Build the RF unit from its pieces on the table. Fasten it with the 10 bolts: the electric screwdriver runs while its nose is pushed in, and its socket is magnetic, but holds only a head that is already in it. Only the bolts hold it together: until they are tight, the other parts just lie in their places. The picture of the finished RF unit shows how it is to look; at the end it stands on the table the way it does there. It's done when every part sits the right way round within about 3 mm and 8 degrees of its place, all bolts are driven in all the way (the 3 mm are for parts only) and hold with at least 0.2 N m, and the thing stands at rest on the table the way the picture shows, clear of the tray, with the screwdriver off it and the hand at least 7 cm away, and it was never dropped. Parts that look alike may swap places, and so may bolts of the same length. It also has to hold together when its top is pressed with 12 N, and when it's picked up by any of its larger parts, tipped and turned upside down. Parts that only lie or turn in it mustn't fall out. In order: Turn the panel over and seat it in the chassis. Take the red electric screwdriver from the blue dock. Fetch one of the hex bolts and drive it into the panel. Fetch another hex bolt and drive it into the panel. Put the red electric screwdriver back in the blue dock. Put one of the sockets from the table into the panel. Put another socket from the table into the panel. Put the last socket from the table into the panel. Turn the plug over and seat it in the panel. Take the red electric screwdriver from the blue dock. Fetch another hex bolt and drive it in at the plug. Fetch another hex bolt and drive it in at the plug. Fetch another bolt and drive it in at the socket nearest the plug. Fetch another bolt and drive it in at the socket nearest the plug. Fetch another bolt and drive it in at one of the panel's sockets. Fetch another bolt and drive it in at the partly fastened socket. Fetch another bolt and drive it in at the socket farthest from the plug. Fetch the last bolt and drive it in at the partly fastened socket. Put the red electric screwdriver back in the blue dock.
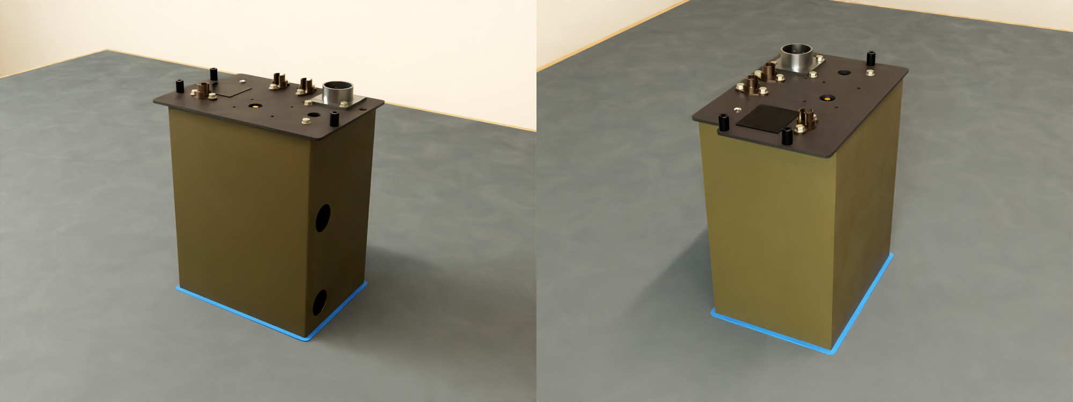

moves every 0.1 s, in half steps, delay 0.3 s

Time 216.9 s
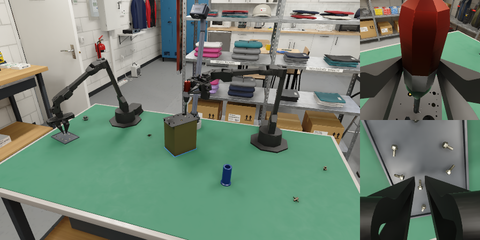C527 R325682562497600500430498428011 L509606532429529435431493572033

L494446511
hold
L497464503
L502468496
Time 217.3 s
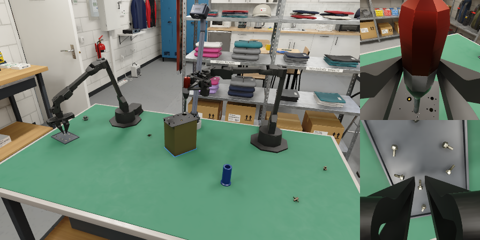C527 R325682562497600500430498428011 L509601532429528435431492572033

L505468493
L507468490
hold
hold
